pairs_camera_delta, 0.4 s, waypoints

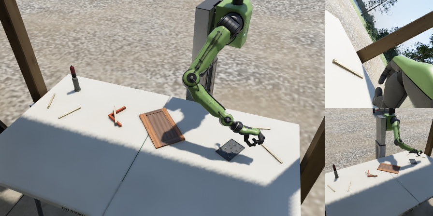R 506 204 1452, 37 92 14, 91 -33 -27, 2, tips 18 34 106, 18 60 108, 6 44 74, -10 40 66. Base. Camera 1197, -1 -76 -65

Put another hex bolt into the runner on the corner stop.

position x=-14 y=+8 z=-2 rotation rx=+0.7 ry=+0.2 rz=+0.9 grip=-1 thumb thumb_x=+0 thumb_y=+0 thumb_z=+0 index index_x=+0 index_y=+0 index_z=+1 middle middle_x=+0 middle_y=+0 middle_z=+0 ring ring_x=+0 ring_y=+0 ring_z=+0 | base forward=+14 left=+0 turn_left=+0.5
